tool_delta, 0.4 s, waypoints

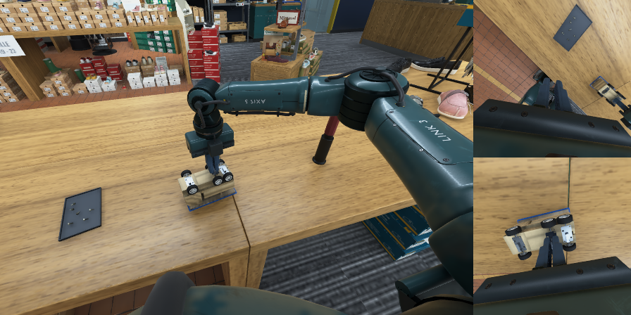R -66 395 396, 0 100 -1, 90 0 44, 4. L -376 219 193, 0 100 0, 63 0 78, 12. Base. Head -16 42. Camera 501, 0 67 74, 100 0 0

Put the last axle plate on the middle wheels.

R501500511500500500496 L500500500500500501500 B500500500 E501500
